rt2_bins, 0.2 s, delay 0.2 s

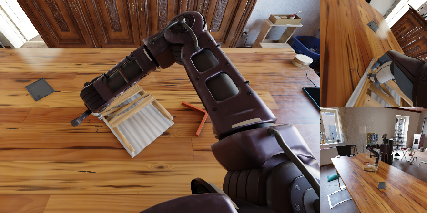R 487 67 85, -3 -1 -100, 94 35 -3, 2, tips 13 30 104, 13 51 105, 6 38 53, -8 36 47, -18 35 43. Base. Head -24 53. Camera 119 -31 542, 55 -24 -80, -41 -91 0

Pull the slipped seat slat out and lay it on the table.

0 128 127 132 127 127 124 253 128 128 128 128 128 128 128 128 128 128 128 128 128 128 128 128 128 128 128 128
